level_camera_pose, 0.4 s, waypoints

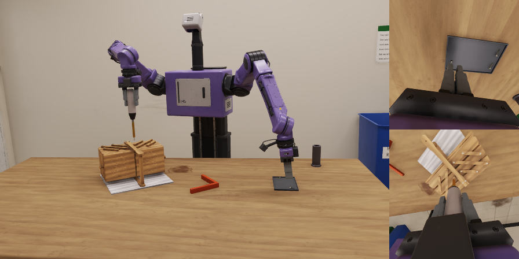R -296 221 1612, 0 100 0, -99 0 15, 36. L 362 503 1370, 13 99 3, 21 -6 98, 8. Base. Camera 1324, -1 21 98, 100 4 0
R426555653500600500401500515036 L590626592513599503521494598008 B500500500

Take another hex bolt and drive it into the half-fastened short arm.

R426555653500600500401500515001 L596627591518598496518500598009
